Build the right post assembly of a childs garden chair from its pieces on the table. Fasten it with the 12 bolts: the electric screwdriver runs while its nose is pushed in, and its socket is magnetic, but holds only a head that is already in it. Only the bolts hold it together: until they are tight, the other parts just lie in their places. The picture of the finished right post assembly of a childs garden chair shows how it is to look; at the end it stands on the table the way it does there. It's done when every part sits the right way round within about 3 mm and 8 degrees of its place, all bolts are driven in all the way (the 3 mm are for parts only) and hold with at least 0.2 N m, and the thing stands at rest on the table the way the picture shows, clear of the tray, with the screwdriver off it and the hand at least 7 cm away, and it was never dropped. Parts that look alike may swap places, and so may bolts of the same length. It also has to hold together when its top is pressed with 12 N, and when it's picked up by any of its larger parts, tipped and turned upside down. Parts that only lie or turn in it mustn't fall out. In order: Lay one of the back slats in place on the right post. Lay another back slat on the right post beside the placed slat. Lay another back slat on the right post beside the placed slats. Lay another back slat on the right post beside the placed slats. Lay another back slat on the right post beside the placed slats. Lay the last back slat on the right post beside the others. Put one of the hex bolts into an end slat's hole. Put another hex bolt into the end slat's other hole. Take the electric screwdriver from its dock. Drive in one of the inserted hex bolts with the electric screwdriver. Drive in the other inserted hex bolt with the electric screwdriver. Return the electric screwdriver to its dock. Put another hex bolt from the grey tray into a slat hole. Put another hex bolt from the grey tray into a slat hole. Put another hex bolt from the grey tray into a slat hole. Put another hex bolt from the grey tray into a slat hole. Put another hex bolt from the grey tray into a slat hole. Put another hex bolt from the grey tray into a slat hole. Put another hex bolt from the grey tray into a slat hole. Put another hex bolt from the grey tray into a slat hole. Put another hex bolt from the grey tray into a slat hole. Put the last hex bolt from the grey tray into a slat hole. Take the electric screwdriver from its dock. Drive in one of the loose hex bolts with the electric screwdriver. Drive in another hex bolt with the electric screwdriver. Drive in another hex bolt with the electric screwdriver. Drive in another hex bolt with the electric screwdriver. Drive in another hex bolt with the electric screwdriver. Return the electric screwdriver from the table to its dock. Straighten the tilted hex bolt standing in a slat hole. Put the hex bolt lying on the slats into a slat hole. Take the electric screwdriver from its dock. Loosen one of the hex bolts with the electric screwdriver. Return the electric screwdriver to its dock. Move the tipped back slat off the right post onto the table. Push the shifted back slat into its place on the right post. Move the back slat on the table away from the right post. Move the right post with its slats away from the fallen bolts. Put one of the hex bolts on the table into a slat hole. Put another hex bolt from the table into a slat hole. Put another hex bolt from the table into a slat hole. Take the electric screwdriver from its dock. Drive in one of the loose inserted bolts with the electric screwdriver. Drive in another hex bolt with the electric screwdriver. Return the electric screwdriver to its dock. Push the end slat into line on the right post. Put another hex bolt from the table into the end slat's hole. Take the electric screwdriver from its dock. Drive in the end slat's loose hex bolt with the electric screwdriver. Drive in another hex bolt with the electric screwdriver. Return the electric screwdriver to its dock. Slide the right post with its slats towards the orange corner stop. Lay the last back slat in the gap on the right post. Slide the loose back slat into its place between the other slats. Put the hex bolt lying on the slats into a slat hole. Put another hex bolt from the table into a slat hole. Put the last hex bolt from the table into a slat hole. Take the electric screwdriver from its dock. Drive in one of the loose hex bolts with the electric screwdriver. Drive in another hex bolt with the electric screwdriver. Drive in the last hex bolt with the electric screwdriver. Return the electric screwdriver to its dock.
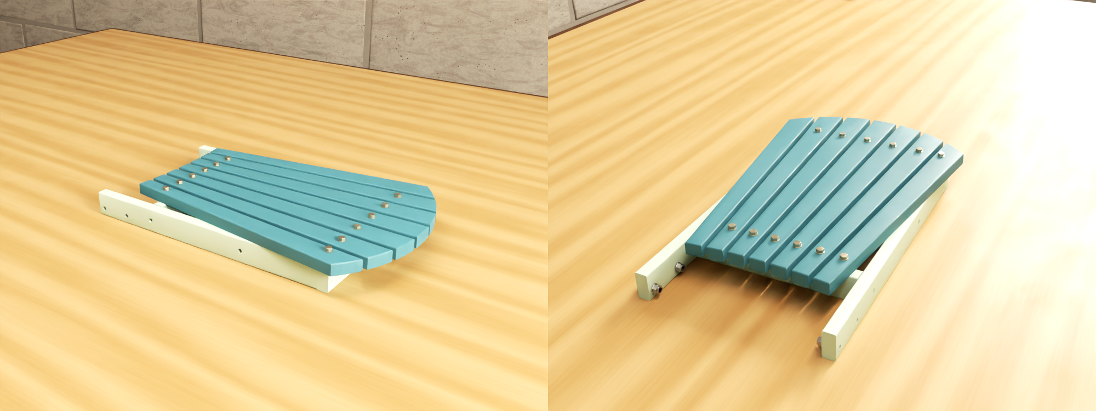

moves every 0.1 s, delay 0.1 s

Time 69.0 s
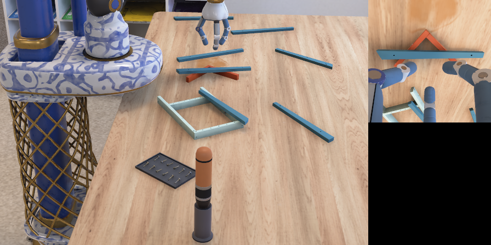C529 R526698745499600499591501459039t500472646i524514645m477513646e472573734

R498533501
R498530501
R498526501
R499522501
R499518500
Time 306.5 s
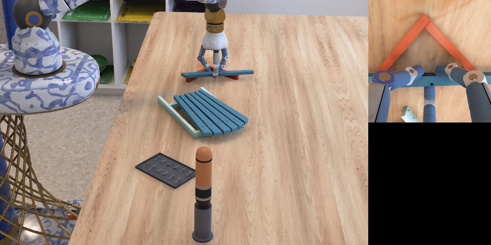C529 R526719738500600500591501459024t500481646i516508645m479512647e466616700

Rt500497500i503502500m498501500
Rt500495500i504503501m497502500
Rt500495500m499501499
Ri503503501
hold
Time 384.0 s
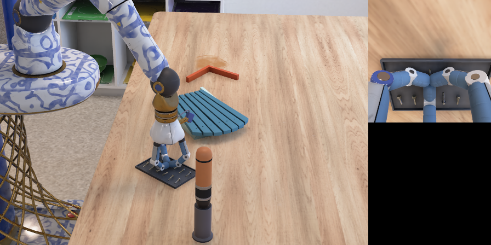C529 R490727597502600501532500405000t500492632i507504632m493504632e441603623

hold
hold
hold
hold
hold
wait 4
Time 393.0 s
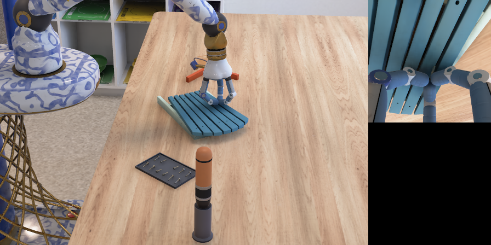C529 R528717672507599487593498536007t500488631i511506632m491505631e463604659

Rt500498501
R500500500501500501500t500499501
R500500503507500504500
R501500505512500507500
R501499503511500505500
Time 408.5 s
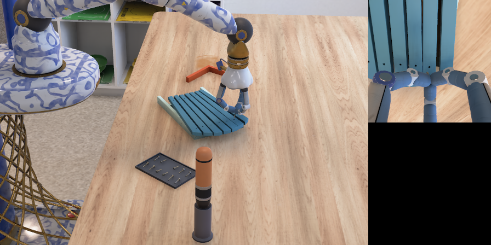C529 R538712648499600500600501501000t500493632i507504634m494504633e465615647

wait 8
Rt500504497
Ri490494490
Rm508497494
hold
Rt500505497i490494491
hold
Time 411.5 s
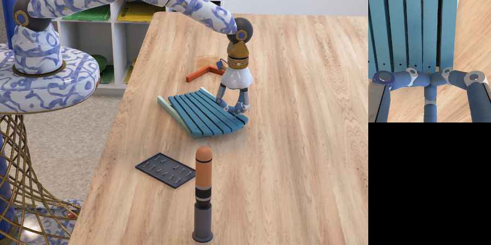C529 R538712648499600500600501501000t500493633i507504633m494505633e465615647

hold
Ri491495492
hold
R499501502
R498502503
R498503503
R499503501t500506496
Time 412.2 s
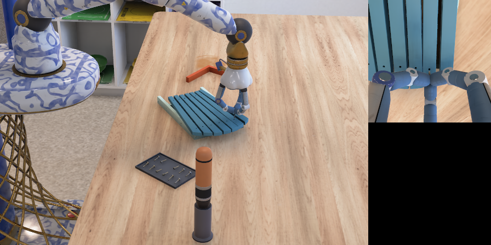C529 R538713649499600500600501501000t500493633i507504633m494505633e465615648

hold
R500501500m507494494
R500501500
R500502500
hold
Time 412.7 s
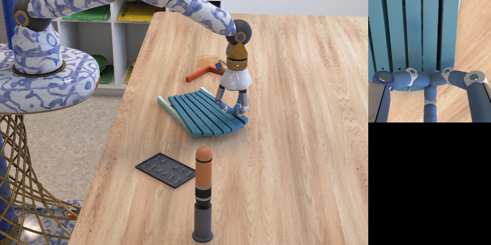C529 R538714649499600500600501501000t500493633i507504633m494505633e465615648

hold
R500501500
hold
R500502500
R499502500
R499503500
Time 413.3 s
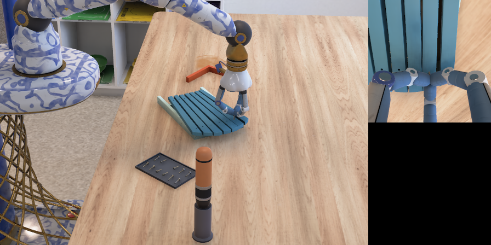C529 R538715649499600500600501501000t500493633i507504633m494504633e465616648

R500503499
R500503500
R500502500
R500502500i491495493
R500502500
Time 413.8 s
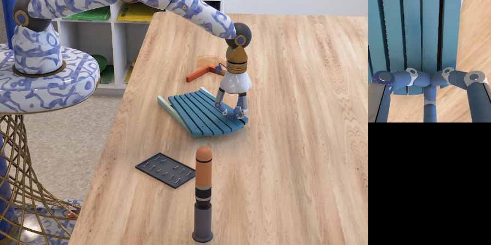C529 R538716649499600500600501501000t500493633i507504633m494504633e465616648

R500502500
hold
R500500500
hold
hold
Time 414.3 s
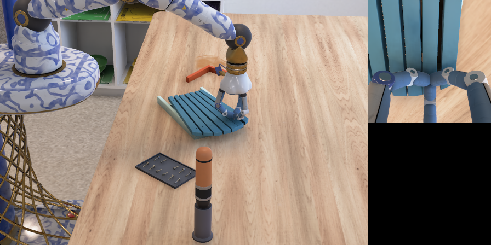C529 R538716649499600500600501501000t500493633i507504633m494504633e465617648

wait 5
Rt500504497i494497495m505497496
Rt500501499i499499499m501499499
Rt500499500i501500500m499500500
Rt500498500i502501500m498501500
Rt500497500
Rt500495500i504503500m496502500
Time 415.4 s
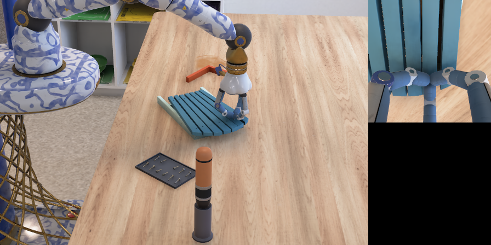C529 R538716649499600500600501501003t500491633i508505633m492505633e465617648

hold
Rt500498500
R499499499i500500499
R500497499
R500494500
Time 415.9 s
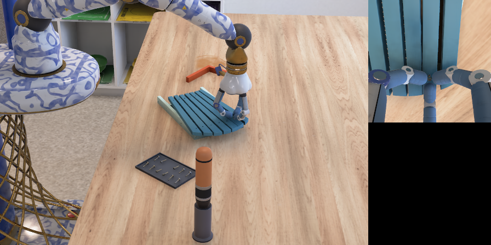C529 R538716649499600500600501501009t500487633i511506633m489506633e465616647

R500491501
R500490500
R500493500
hold
hold
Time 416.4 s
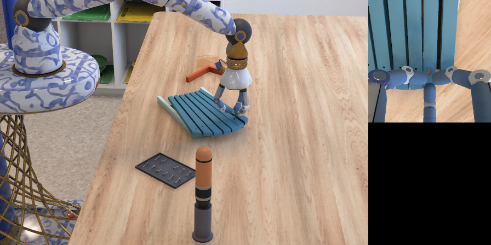C529 R538713649499600500600501501009t500487633i511506632m489506633e465615648

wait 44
R499499500
R496493496
R491487492500501500500
R482486485500508500500
R474490479500518500500
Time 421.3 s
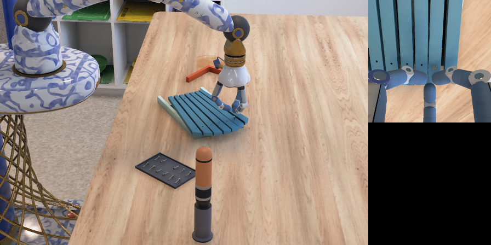C529 R534709646499600500600501496009t500487633i511506632m489506633e461609646

R467495473500528500500
R464497471500534500500
R463499470500537500500
R463500470500537501500
R463500469501538501500
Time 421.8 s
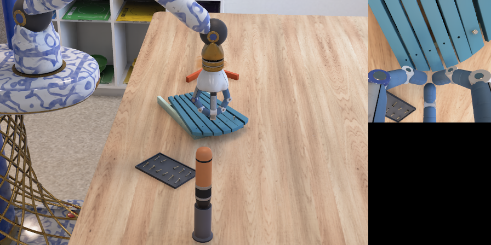C529 R518707632500600500585500447009t500487633i511506632m489506633e453599642

R463500470501538500500
R463500470500537500500e482487493
R463500470500537501500
R464501471500536501500
R466502473500533500500
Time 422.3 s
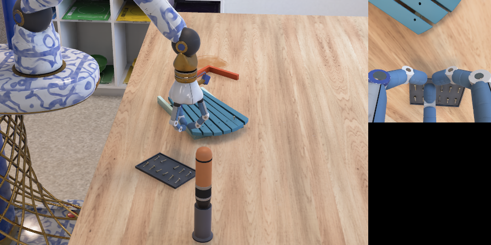C529 R500708615500600501532501405009t500487633i511506632m489506633e444592638

R470507475500526500500
R475512478500518501500
R481517484500510501500
R487519490
R491519494
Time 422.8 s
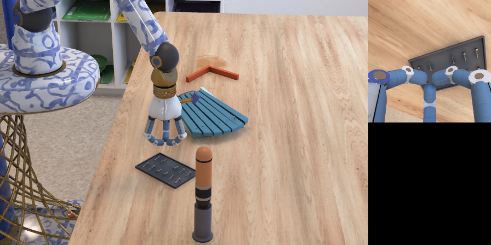C529 R487713603500600501497501400009t500487633i511506632m489506633e440591634

R494517496
R497510498
hold
hold
hold
hold
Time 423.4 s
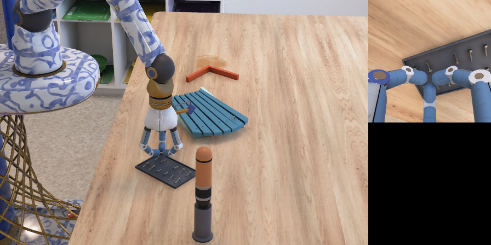C529 R485719602500600501497501400009t500487633i511506632m489506633e441595631

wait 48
R500500500500498500500
R500502500500493500500
R500504500501488501500
R500504500501485502500
R500504499501484502500
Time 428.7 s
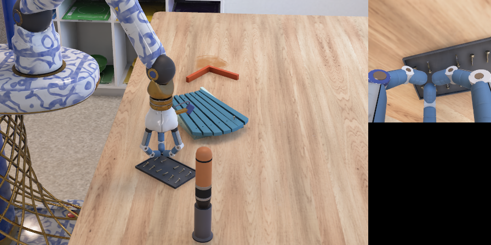C529 R485720602499600502509502400009t500487633i511506632m489506633e441595630

R500503499501485501500
R500503499501485501500
R500504500501485501500
R500504500502485501500e497506491
R500504500502485501500
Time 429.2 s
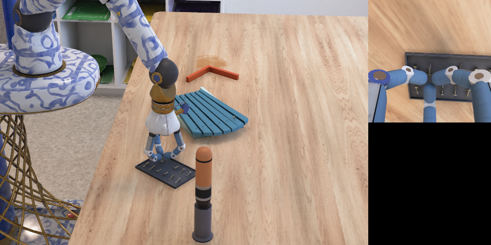C529 R485722602495600503539504408009t500487633i511506632m489506633e441599626

R500504499501486501500
R500507500501489501500
R500509500501493501500
R500508500
R500506500
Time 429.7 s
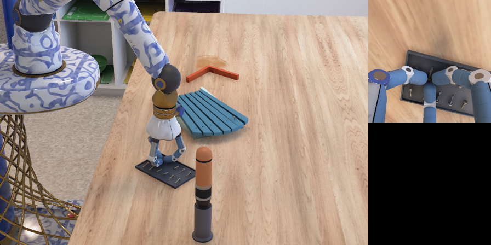C529 R485726601493600504553507416009t500487633i511506632m489506633e442602624

hold
hold
Rt500504500i497498501m503498500
Rt500505500i496498501m504497500
Rt500505500m504497500
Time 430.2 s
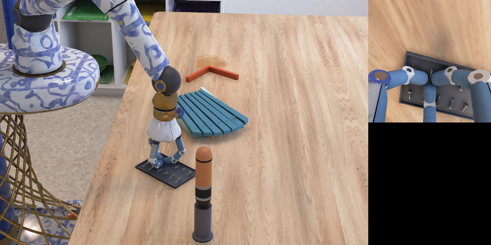C529 R485726601493600504553507416005t500489633i509505632m491506633e442602624

Rt500505500i496498500m502499500
Rt500502498i498499498m503499498
Rt500503496i495497495m505497495
Rt500504495i493496494m508495493
Rt500504497
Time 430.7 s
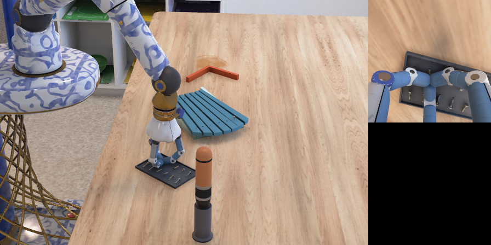C529 R485727601493600504553507416000t500492632i507504632m492504632e442602624

Rm507496495
hold
hold
hold
hold
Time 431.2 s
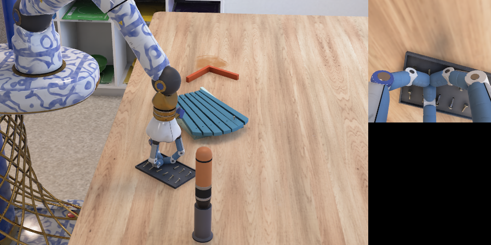C529 R485727601493600504553507416000t500492632i507504632m493504632e442602624

hold
hold
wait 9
R500499500t500504498m506497496
R500493500t500503498i494497495
R501486501m505497496
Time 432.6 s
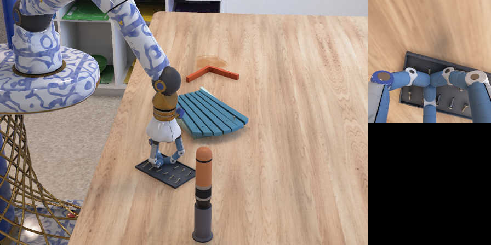C529 R485726601493600504553507416000t500492632i507504632m493504632e442602624

R502476502i495497496m505497497
R504469505
R509466513500499500500i495498496m504498497
R515467524500497500500t500502499
R522476535499490499500
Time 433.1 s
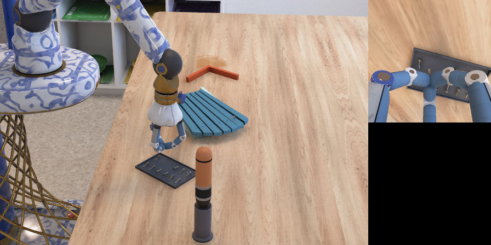C529 R488712605494600503554506416000t500492632i507504632m493504632e439592631

R527487542498483498500e506490519
R529496546498479497500
R530499547498478497500
R529500547498478498500
R529499547497478498500
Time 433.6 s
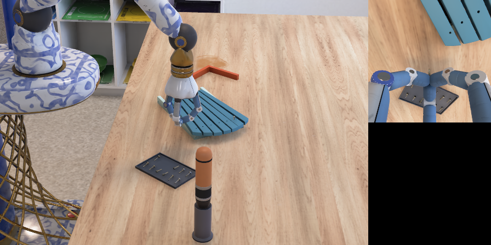C529 R501707628498600498578501438000t500492632i507504632m493504632e444589641

R529499546497478498500
R528499545497478498500
R528500545497479498500
R528500545496479498500
R526501543496480499500
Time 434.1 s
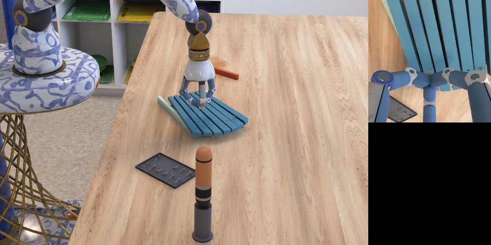C529 R515707653503600493596495472000t500492632i507504632m493504632e452592654

R525501539496482499500
R522502534497484499500m504498498e514511515
R519505531497486499500
R516509526498491500500
R513512521
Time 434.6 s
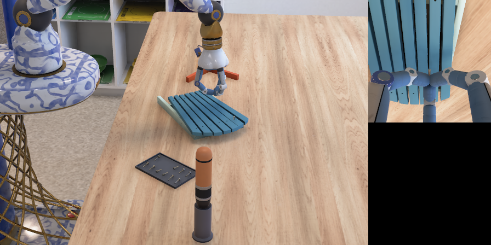C529 R525708670506599488600493500000t500492632i507504632m493504632e458596661

R508514513
R504514506
R502509503
hold
R500500500
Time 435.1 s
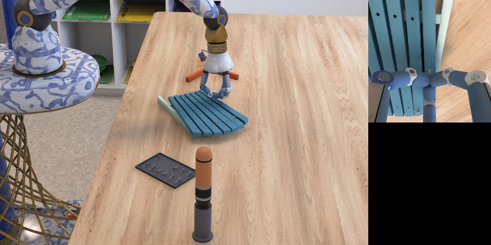C529 R528715677506599487600494503000t500492632i507504632m493504632e463602666

hold
hold
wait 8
Rt500503498m504498497
R497503499t500504497i493497495m506497496
R494506498
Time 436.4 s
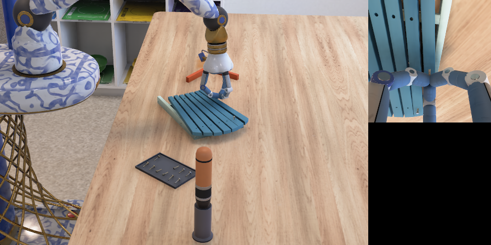C529 R528715677507599488600494503000t500492632i507504632m493504632e463602666

R493507497
R495505497
R498503498
R499503499
hold
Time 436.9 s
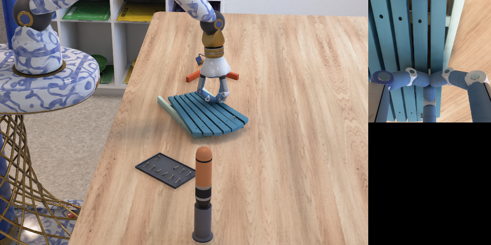C529 R526718676507599488600494503000t500492632i507504632m493504632e463602665

Ri494497496m505497497
Rt500501499i497499498m502499499
R500500500t500499500i501500500m499500500
Ri501501500m499501500
Rt500498500i502501500m498501500
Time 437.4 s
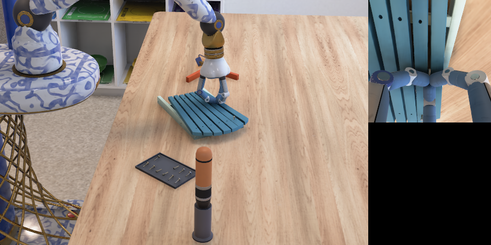C529 R526718676507599488600494503002t500491632i508504632m492504632e463602665

Rt500497500i502502500m498501500
Rt500495500i504502500m497502500
Rm497502500
hold
hold
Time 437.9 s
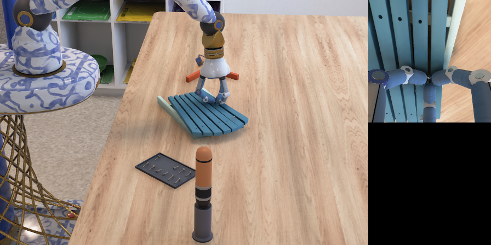C529 R526718676507599488600494503010t500486632i511506632m489506632e463602665

R500500500501500500500
R500501501506500503500
R499501501512499506500i501501500
R500500500511489506500
R500500500505475504500
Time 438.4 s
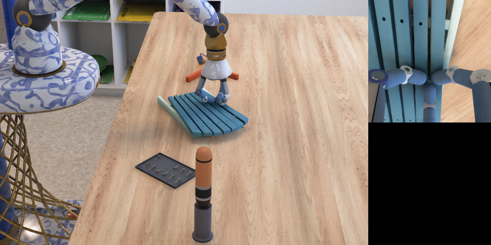C529 R526718676500600499600500509012t500486632i512507632m488507632e464606658

R500500500501467501500
R500500500500467500500e499506487
R499500499500491500500
R500500500500523500500
R500500501500542500500
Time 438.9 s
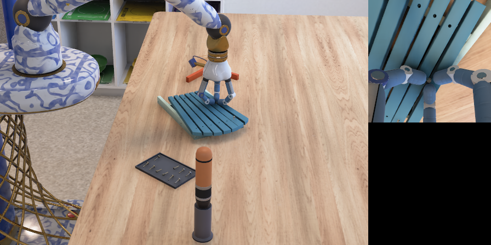C529 R526719677499600500595501531012t500486632i513507632m488507632e464608655

R500499500500547500500
R500499499500547500500
R500499500500544500500
R500500500500515500500
R500500500500478500500
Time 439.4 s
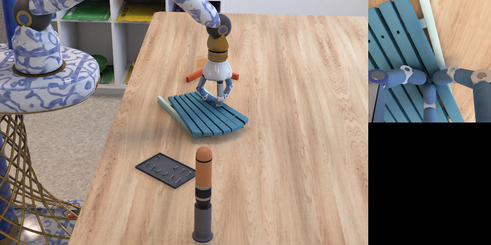C529 R526718676499600500593501464012t500486632i513507632m488507632e464605661

R500500500500465500500
R500500499500472500500e499504489
R500500500500485500500
hold
hold
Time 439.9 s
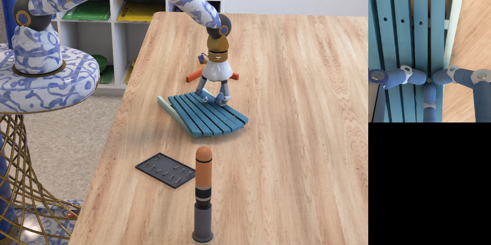C529 R526719676499600500600501503012t500486632i513507632m488507632e464607657

Rt500501500i499500500m501499500
Rt500505500i496498500m504498500
hold
Rt500505500m504498500
Rt500504500i496498500m504498500
Rt500504500m504498500
